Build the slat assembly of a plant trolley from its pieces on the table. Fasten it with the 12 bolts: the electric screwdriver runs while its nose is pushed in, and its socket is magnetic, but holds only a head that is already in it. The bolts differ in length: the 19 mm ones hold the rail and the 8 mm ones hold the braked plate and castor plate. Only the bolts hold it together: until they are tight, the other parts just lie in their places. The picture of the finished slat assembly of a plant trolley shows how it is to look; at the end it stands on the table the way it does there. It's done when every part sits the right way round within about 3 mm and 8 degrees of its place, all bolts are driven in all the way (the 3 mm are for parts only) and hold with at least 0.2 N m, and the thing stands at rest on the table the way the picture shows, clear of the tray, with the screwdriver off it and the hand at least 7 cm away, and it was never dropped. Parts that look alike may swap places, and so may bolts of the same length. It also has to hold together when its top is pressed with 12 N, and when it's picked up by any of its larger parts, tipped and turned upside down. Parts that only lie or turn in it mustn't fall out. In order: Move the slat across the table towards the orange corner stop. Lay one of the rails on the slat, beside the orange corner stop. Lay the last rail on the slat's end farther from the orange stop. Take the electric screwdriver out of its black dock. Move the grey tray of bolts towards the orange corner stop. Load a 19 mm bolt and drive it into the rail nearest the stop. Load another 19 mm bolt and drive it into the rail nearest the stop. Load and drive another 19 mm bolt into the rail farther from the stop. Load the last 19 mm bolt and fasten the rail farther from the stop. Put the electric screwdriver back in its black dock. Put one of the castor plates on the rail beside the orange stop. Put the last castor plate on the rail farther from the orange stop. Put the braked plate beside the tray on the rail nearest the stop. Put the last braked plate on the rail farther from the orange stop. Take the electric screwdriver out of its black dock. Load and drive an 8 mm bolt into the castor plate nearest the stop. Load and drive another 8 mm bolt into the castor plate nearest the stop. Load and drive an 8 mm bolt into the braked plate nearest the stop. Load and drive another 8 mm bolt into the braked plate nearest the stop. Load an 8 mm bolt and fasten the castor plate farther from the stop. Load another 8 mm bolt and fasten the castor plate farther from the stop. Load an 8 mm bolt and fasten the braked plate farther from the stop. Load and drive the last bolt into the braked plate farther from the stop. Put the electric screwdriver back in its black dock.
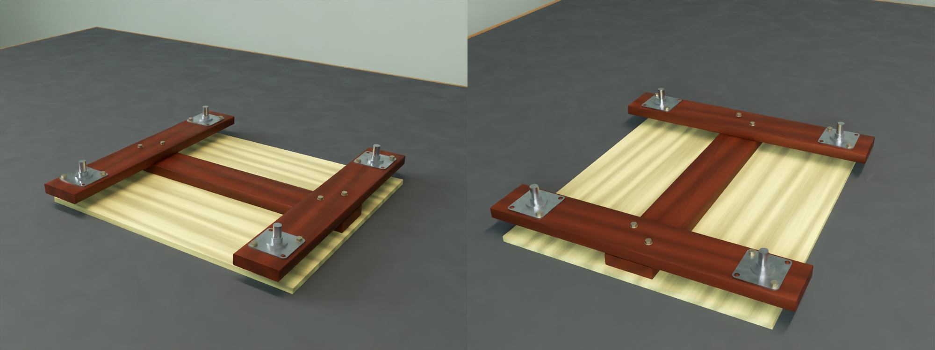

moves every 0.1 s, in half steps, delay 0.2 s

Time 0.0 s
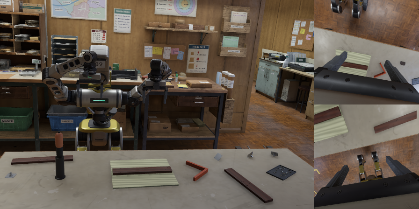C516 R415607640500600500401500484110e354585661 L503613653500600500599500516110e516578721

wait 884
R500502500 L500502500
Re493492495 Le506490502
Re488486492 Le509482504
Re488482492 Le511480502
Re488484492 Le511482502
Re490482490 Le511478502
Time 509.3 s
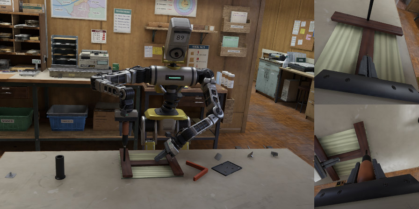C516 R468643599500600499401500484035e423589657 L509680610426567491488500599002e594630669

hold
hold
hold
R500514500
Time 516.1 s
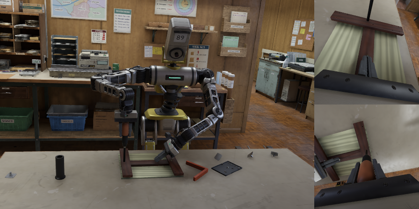C516 R468643599500600499401500484035e423589656 L508681610426567491488500599002e594631669

R505476503
R513460506501500498500 L500500500
R530460513500500493500 L502488501
R547466520502500487500 L505476503
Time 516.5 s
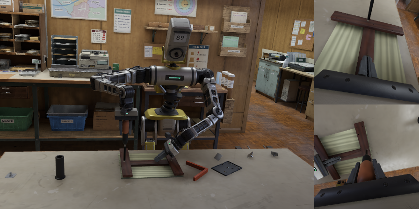C516 R468640600501600500401500484035e423589656 L508681610426567491488500599002e594631669

R565478530502500482500 L518464510
R581488538502500479500 L536464518
R590490542504500476500e506502495 L557470527
R594486543505500475500 L571478534499500502500e580508532
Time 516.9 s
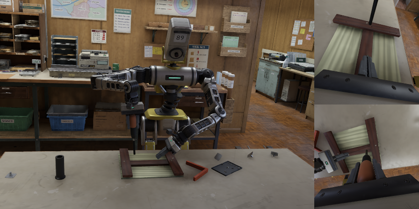C516 R480634605511599501402511484035e423588656 L511675611426567491487500599002e598630669

R596488544502500475500e512506489 L581482541
R599490543502500475500 L584486543501502503500
R597488542502500475500 L586482544
R596488544504500476500 L587486547
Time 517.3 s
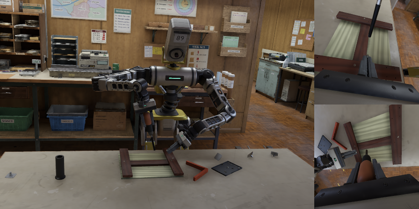C516 R500632614528596503405528484035e426589654 L527670618426566490487501599002e615630676

R595490545504500476500 L587484547501500503500
R592492546504500473500e523514484 L585484546
R584490540502500475500 L575484539
R572486532502500479500 L562488533
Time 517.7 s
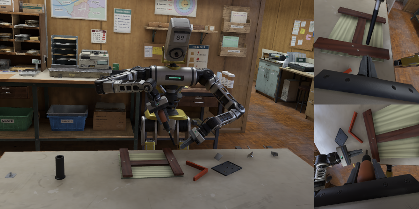C516 R521630623545589505412545485035e430592650 L546667628425565490487500599002e631627687

R553488522502500487500 L546492524
R534492514501500491500 L530494516
R515494506 L514498507
hold
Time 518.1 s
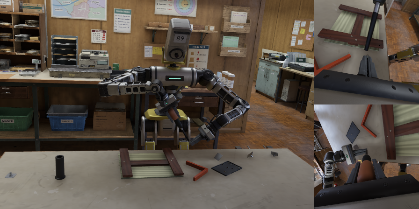C516 R535628630556583506418556486035e435595647 L558664635425565490487500599002e642624697

hold
L500500500
hold
hold
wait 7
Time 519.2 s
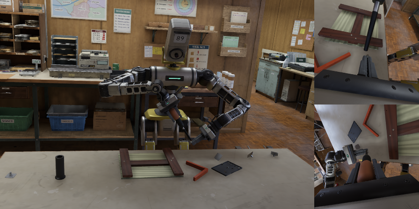C516 R536627630557582506419557486035e436595647 L559664635425565490488500599002e643623699

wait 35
R500500500
R501504506
R500510510
R500514510
R503514507
R505514506
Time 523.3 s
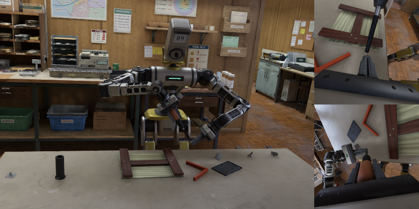C516 R536629631557582506419557486035e436595647 L559664635425565490488500599002e643623699

R509512504 L500498500
R509510501
R509512501
R509514501
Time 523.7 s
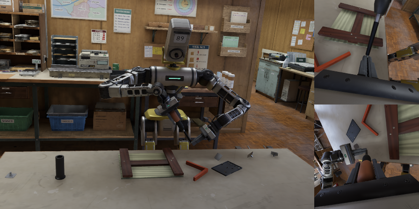C516 R537632632557582506419557486035e437597647 L560665635425566491487500599002e643623699

R508514503
hold
hold
L491490499498500511500
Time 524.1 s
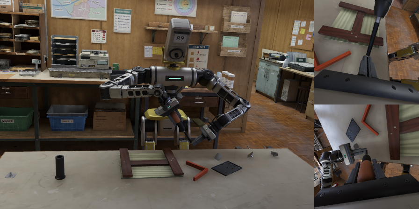C516 R538633632557582507419558486035e438598646 L560665635426566491487500599002e643623699

R504506501 L494492498497500515500
L494490498497500515500
L492490497497500515500
hold
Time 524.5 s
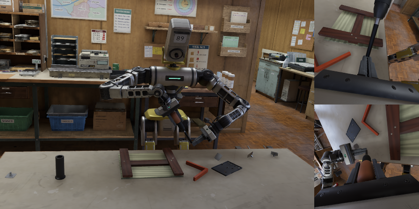C516 R538633632557582507419558486035e438598646 L560665635422562490487500599002e643624700

R502504501
R499498502 L493490500
R494492501
R494492501 L496492499499500504500
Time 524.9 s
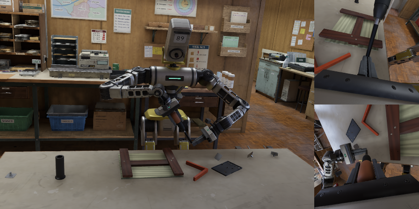C516 R538633632557582507419557486035e438598646 L560665635420559490487500599002e643625701

L496494499
L498496499499500502500
hold
hold
hold
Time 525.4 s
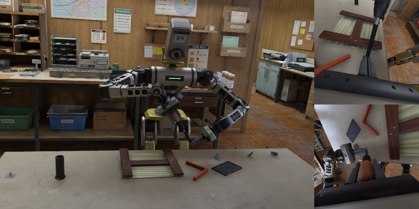C516 R537632632557582506419557486035e437597647 L559664635419558489487500599001e643625701

hold
hold
hold
hold
R502502501
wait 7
L497500501499500502514
hold
hold
hold
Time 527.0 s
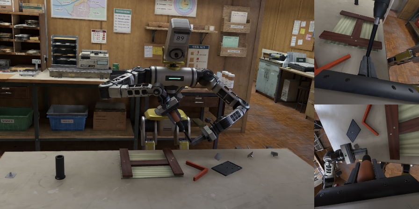C516 R537632632557582506419557486035e437597647 L559664635419558489487501599006e643625701

L503500499
L507496500
R498496499 L512492501
R489492498 L518486502
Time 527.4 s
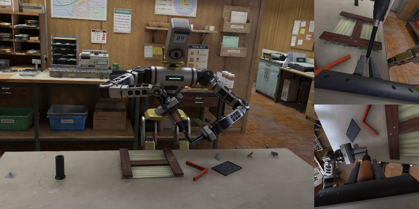C516 R537632632557582507419557486035e437597647 L559664635419557489487501599015e643625701

R477490491499500504500 L522482503
R455492481498500511500e479480510 L522484503
R435496470497500515500 L517490504
R416498464498500521500
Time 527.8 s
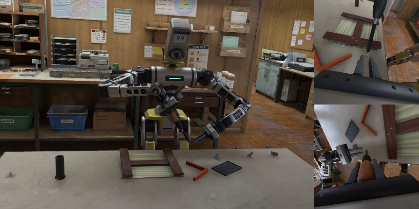C516 R534631631555583506418555486035e436597647 L563661635419557489487501599015e644623703

R402500462498500525500
R397502459496500527500 L500500500
R397504459495500528500
R396504461497500529500e478478519
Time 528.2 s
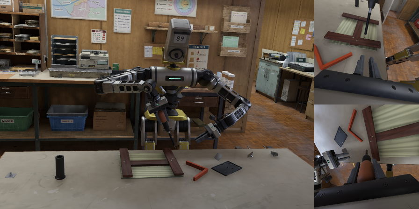C516 R515631624541591505410541485035e429592651 L565660636419557489487501599015e646622704

R393504461497500529500
R393504458495500528500
R397506456496500527500
R407504459498500525500
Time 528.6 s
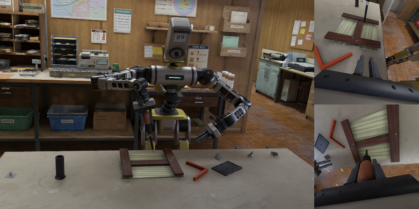C516 R493632615521598502404521484035e424588655 L565660636419557489487501599015e645621704

R420504465497500522500
R442502475496500517500
R464500482498500511500
R484500492
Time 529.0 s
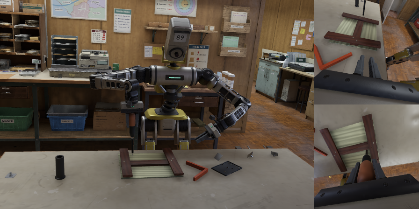C516 R474634607504600500401504484035e422587658 L565660636419557489487501599015e645621704

hold
hold
R500498500
hold
hold
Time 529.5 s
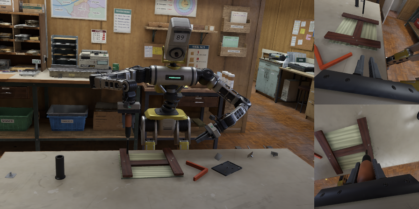C516 R471634605501600500401501484035e421587658 L565660636419557489487501599015e645621704

hold
hold
R502498501499500502500
hold
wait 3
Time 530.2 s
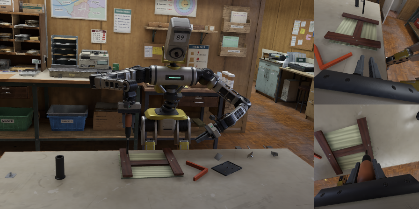C516 R471634605500600499401500484035e421587658 L565660636419557489487501599015e645621704

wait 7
R500500500
R499506502
R498514503
R498518503
R498516503
R499510502
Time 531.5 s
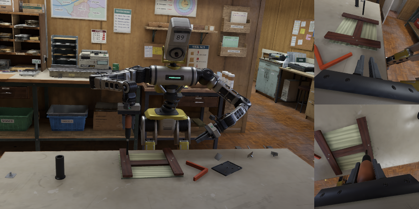C516 R471636606500600499401500484035e421588658 L565660636419557489487501599015e645621704

R502506501
R503504499
hold
hold
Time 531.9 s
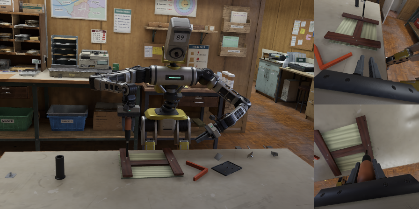C516 R471639606500600499401500484035e421589659 L565660636419557489487501599015e645621704

R500498500
hold
hold
hold
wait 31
